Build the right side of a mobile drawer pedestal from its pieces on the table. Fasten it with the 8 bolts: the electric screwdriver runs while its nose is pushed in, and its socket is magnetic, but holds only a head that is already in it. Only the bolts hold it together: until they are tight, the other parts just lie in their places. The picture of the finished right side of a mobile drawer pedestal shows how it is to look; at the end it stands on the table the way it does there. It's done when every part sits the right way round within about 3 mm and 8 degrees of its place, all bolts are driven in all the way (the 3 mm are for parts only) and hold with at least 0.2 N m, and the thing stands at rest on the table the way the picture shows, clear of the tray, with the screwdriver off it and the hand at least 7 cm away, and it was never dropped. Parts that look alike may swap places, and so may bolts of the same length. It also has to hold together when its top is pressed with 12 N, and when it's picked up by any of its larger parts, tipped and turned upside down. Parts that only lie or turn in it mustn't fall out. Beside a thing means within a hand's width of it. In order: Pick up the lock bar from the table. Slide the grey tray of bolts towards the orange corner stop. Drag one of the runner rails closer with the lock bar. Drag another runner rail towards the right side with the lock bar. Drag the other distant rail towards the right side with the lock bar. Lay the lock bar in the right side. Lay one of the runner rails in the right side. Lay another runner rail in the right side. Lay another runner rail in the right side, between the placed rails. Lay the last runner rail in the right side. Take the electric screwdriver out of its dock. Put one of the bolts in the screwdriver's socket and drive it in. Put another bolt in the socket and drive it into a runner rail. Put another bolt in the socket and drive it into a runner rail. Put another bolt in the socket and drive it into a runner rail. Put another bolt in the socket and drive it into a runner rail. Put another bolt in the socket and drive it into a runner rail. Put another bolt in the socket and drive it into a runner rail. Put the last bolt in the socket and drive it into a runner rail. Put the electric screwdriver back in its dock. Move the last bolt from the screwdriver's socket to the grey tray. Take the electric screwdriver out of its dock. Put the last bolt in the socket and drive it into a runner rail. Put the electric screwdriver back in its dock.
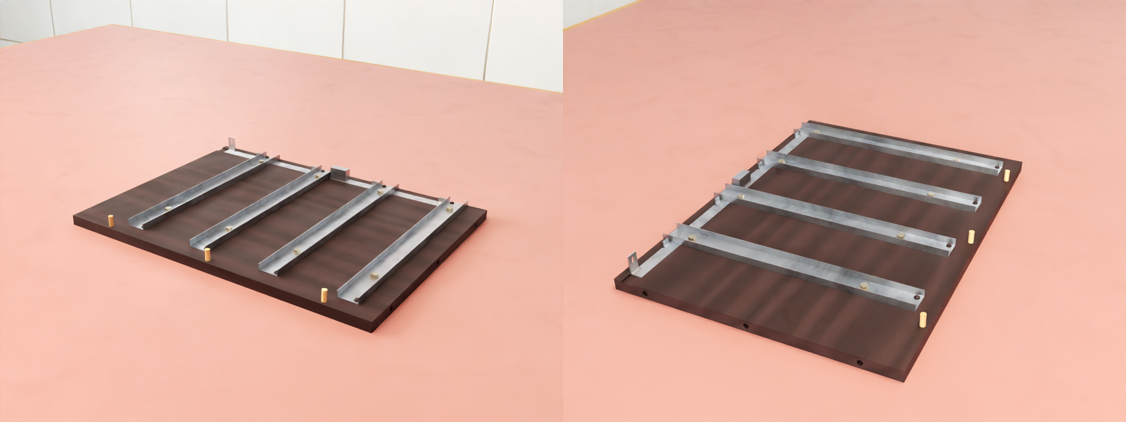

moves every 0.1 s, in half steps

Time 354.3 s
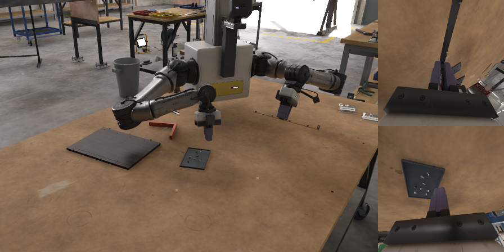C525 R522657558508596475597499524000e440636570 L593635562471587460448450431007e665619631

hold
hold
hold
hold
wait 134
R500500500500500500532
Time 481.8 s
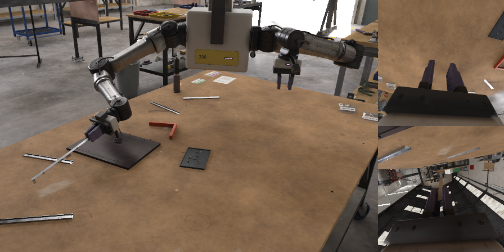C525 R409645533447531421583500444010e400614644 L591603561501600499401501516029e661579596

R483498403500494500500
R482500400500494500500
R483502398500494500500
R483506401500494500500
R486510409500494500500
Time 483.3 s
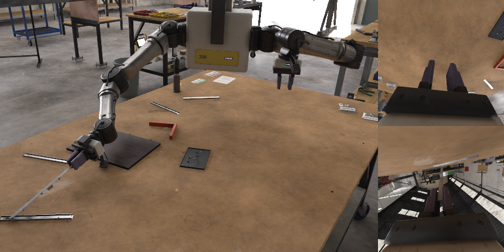C525 R402655504452531418586500449010e420618619 L591603561500600499401501516029e661579596

R502502552500502500500
R506502552500504500500
R509502551
R511504552
R511502550500502500500
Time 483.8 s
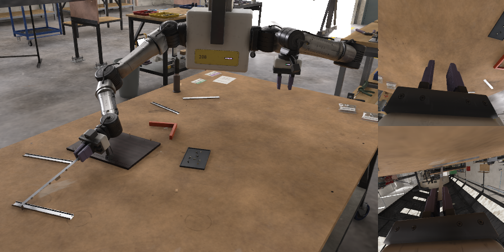C525 R404656518450531419585500447010e410619631 L591603561500600499401501516029e661579596

R514500549
R519500547
R522500546
R522500546
R523500544
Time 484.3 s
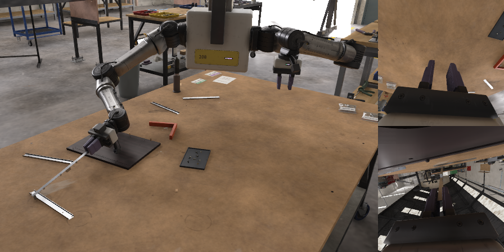C525 R409656530449531420585500447010e404619640 L591603561500600499401501516029e661579596

R526500543
R528500543500498500500e487494523
R534502541
R535502539500498500500
R539502539500496500500
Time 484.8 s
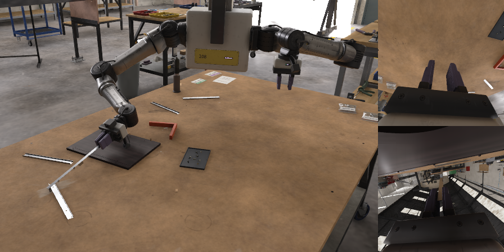C525 R417656540450532419585500448010e401619646 L591603561500600499401501516029e661579596

R540500537500496500500
R542502533500496500500
R533494525500496500500
R517482511
R502470501
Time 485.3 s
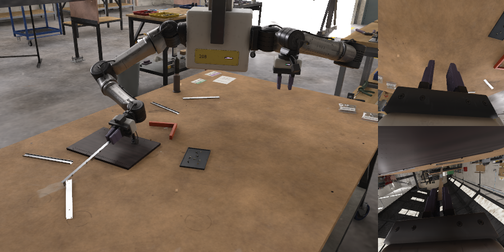C525 R425654548453532418587500450010e400619649 L591603561500600499401501516029e661579596

R497464496
R498468499
R500482500
R500494500
hold
hold
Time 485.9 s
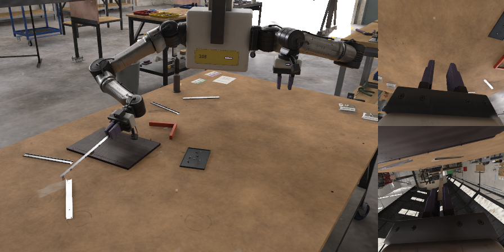C525 R425649547453532418587500450010e399617650 L591603561500600499401501516029e661579596

hold
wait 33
R501500494
R500498478500498500500
R501496456500496500500
R504494428500494500500
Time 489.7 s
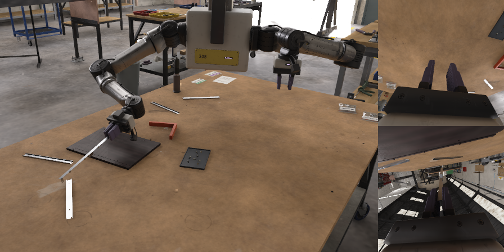C525 R425649545454532417587500451010e400617647 L591603561500600499401501516029e661579596

R506494410500492500500
R508494400501492498500
R507498408503492499500
R505506429
R503518457500496500500
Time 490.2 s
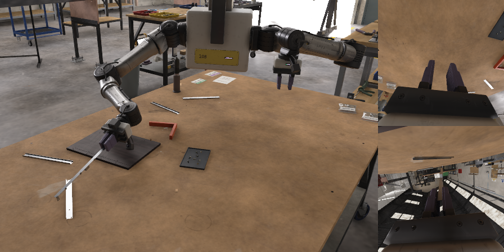C525 R426648520459533415590500457010e409618632 L591603561501600499401501516029e661579596

R502528483
R501532498
R503526504
R510520507
R526510515500496500500
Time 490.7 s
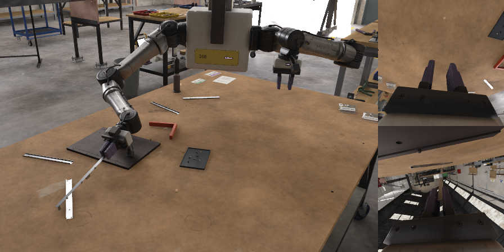C525 R427655519460533415591500458010e412621631 L591603561500600499401501516029e661579596

R541502522500494500500
R545498526500494500500
R545500531500494500500e494502508
R544502532500494500500
R539500534500494500500
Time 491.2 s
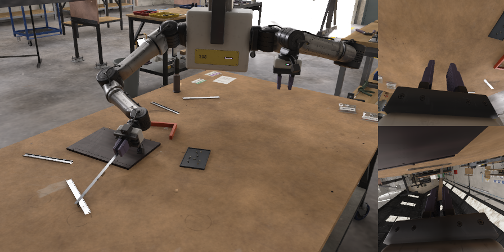C525 R438655526465533413593500462010e411623633 L591603561500600499401501516029e661579596

R537500538500494500500
R536500540
R533502542500496500500
R530504543500496500500
R527502546
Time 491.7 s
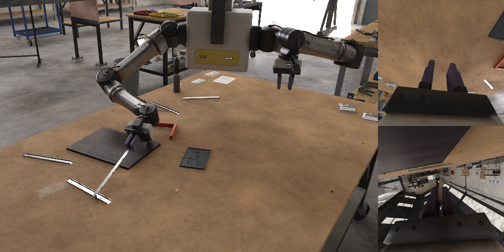C525 R447655536468533411594500466010e409624638 L591603561500600499401501516029e661579596

R524504547500498500500
R523502549
R520502550500498500500
R516502550
R513502551
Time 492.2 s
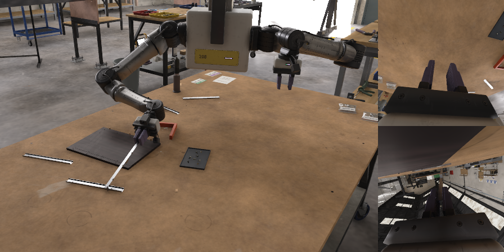C525 R453656549470533411595500468010e407626644 L591603561500600499401501516029e661579596

R513502551
R509496542
R504484520
R499470502
R496462494
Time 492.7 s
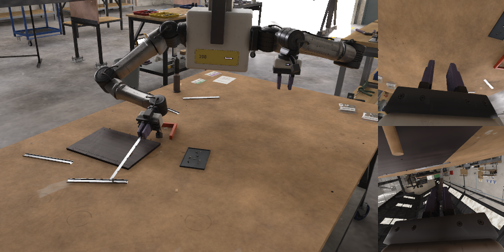C525 R455653557470534411595500468010e404626648 L591603561500600499401501516029e661579596

R497466496
R500482500
hold
hold
hold
hold
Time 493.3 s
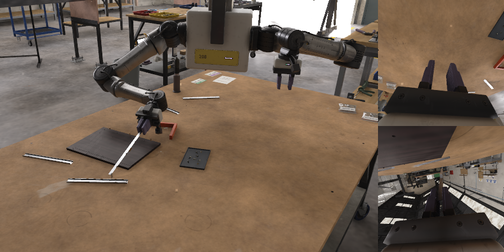C525 R455649557470533411595500468010e404624647 L591603561500600499401501516029e661579596

hold
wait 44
B499498497
B497494489
R497498501 B494487477
B490480465
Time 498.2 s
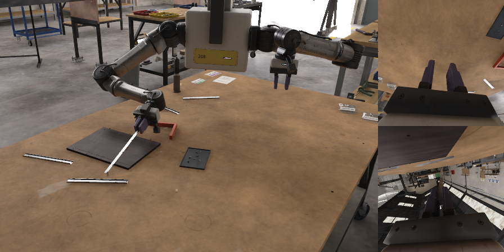C525 R449649561467534412594499465010e400624653 L586603561501600499402501519029e656579594

B487473453
B485466443
B484460435
R497500501 B484455428
B486451422
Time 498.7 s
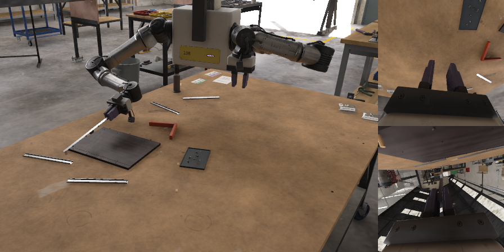C525 R410648593449534421584500446010e382624693 L543603565500600499408501539029e620579582

B488448419
B490446418
B494446420
B497448422
B500453428
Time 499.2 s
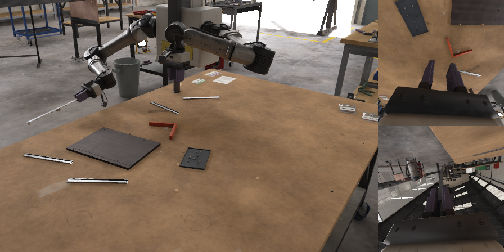C525 R363648646429533438565500424010e365624750 L483603581500600499423501564029e561579575

B503457434
B504463442
B504470452
B505478463
B504485475
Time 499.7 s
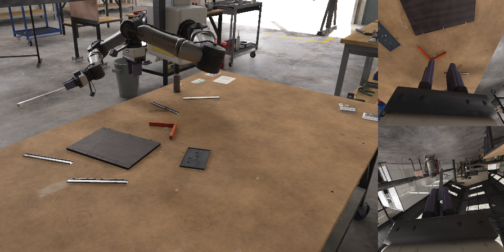C525 R339648683418534453550500413010e360624786 L445603596500600499437501577029e518579576

B502492487
hold
hold
hold
hold
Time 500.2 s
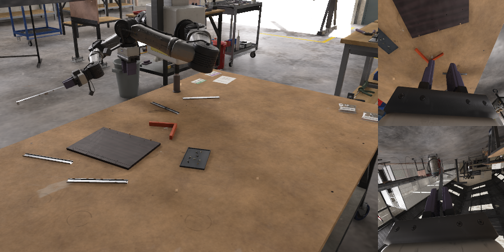C525 R336649688417534456547500412010e360624789 L439603598500600499439501579029e514579576

hold
hold
hold
hold
hold
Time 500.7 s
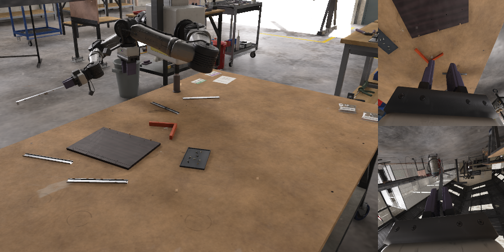C525 R336648689417534456547500412010e360624789 L439603599500600499439501579029e514579576

hold
hold
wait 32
R500498500
R504488497500500496500
R505474494500498487500
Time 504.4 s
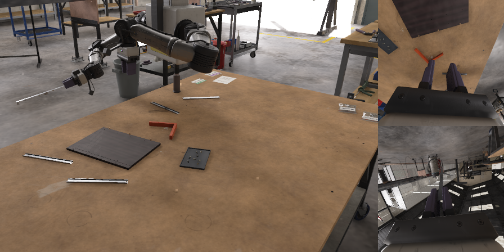C525 R336648689417534456547500412010e360624789 L439603599500600499439501579029e514579576

R510452489499498475500
R513436486497498465500
R522422482496496458500
R530416479496496454500 L500500500500498500497
R537416478497498447500 L496500505503494499500
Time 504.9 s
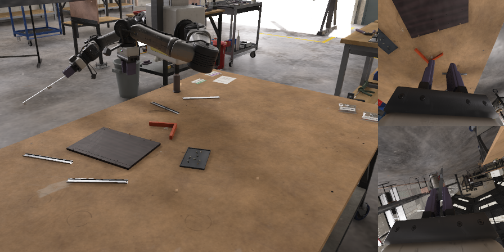C525 R341631685433557452546482413010e355615786 L439603599500600499439501579029e514579576

R543420476496500440500 L490500511504486500507
R551424473492502434500 L483502521509476500500
R556428472492504429500 L477504529514464498500
R563442471492506425500 L466506539519452498500
R563456471492510425500 L456506545521442497500
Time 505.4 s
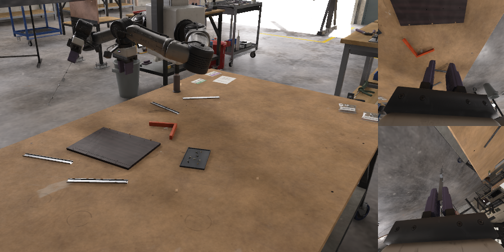C525 R355612678475582449525454415010e349608774 L434604605500600509420495560026e508580576

R561474470492514425500 L445504554526434497500
R559486471494516424500 L438502555529428496500
R555500469494520424500 L431500551529424496500
R551508467495522427500 L426502547529424496500
R543518465496524429500 L421500544528426498500e454506507
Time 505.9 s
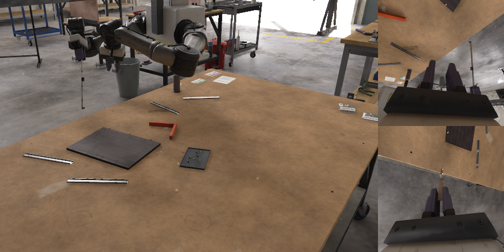C525 R369609670523579444477448418010e352616765 L418605619490595530400490499026e495583577

R535520464496526429500 L417498538526428497500
R527522462496528429500 L422496529523434498500
R519522460498528430500 L431500524521442497500
R509518462500528436500 L442514523516454499500
R501514465503526444500 L451530523512468499500
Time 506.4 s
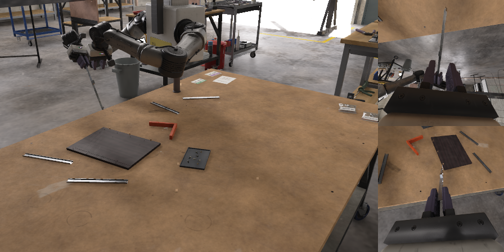C525 R375614661551554433433476430010e360630762 L399606627474589538416499446026e484585580

R498510472502522454500 L464548525506482501500
R497506479500518464500 L474556525
R499504484501512476500 L483550521
R499504488501508485500 L488536516
R498500495500504491500 L492518507
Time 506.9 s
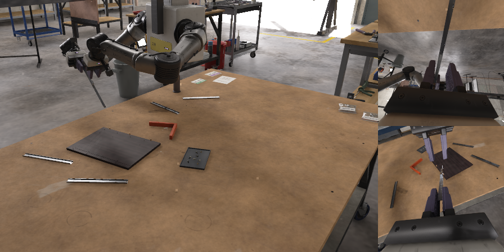C525 R375616655555539426420498440010e365636760 L393617633471587539420500440026e479592582

hold
L500500500
hold
hold
R500500500
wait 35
L496510505
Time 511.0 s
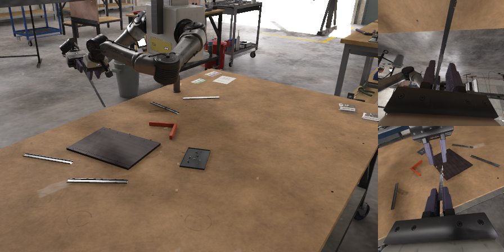C525 R375616655555538426420500440010e365636760 L392618633471587539420500440026e479592582

L491522509
L489532514e488510506
L488534516
L489530514
L489526513
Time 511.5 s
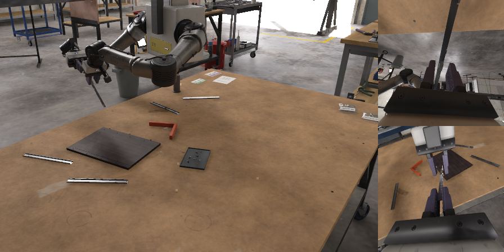C525 R375616655555538426420500440010e365637760 L390626637471587539420500440026e476595584

L494516508
hold
L500500500
hold
hold
L500500500500498500474
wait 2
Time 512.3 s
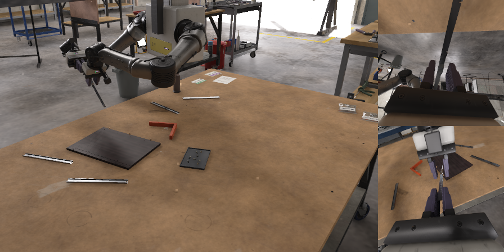C525 R375616655555538426420500440010e365637760 L389627638470587538421500439026e475596584

hold
hold
hold
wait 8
R500500500500500500522
hold
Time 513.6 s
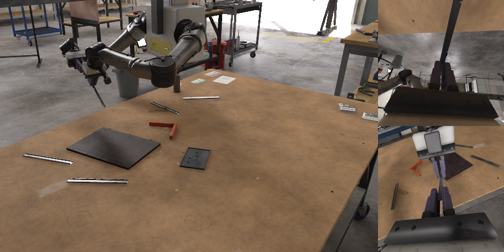C525 R375616655555538426420500440010e365637760 L389627638470587538421500439007e475596584

hold
hold
hold
hold
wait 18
R493494510
